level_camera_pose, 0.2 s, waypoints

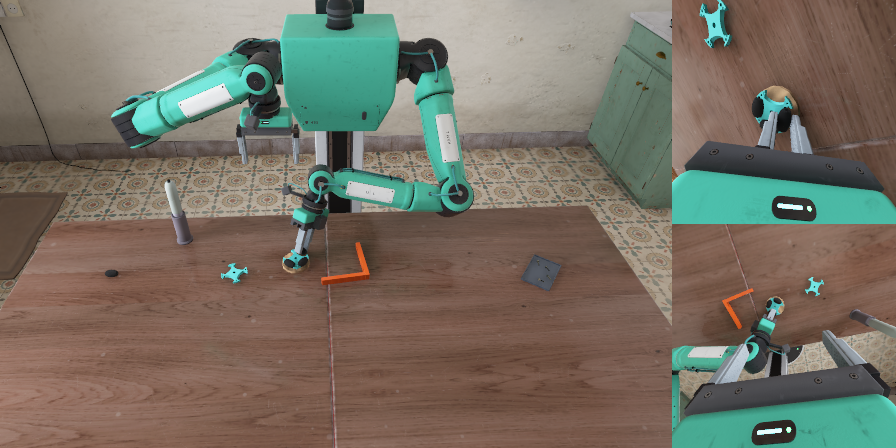R -157 629 970, 0 100 0, -100 0 0, 110. L -101 951 1000, -27 90 -34, 53 44 73, 20. Base. Camera 989, 0 65 76, 100 0 0
R461657493500600500400500500110 L475738500473590466553544573020 B500500500

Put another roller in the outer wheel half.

L475738500473590466553544573010
